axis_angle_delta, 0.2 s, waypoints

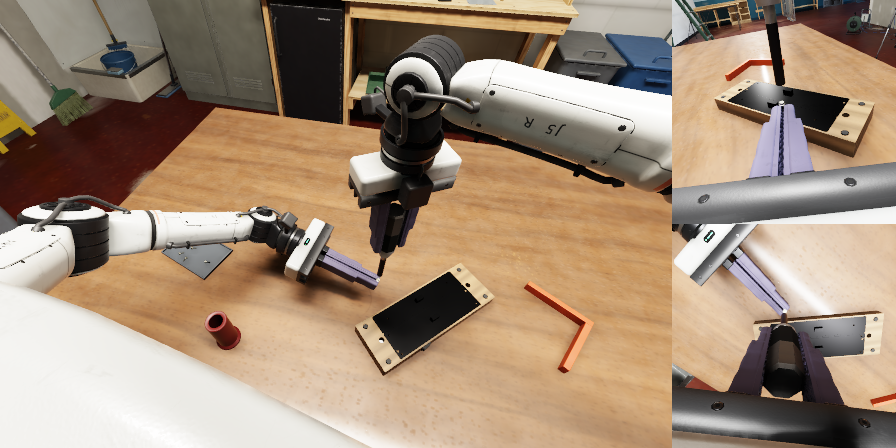R 441 64 225, 0 0 -100, 64 -77 0, 30. L 444 78 76, 0 -97 -24, -100 0 0, 2. Base. Head 23 50. Camera 141 30 612, 59 25 -77, 39 -92 0

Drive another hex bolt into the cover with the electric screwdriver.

right position: 0.1 0.0 -0.9; rotation: 0.42 0.57 -0.70 0.2; gripper: 2.0
left position: 0.0 0.0 0.0; rotation: 0.46 -0.88 -0.12 0.5; gripper: 0.0
base: -0.1 0.0 0.0
head: -0.1 0.0
